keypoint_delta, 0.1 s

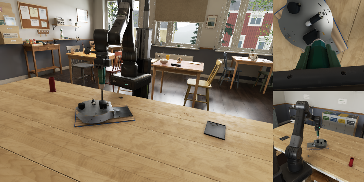R -177 258 880, -1 100 1, 15 0 99, 31. Base. Camera 1227, 2 34 94, 100 -5 0

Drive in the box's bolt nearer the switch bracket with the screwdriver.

R501499499500501511497501491 B500500500
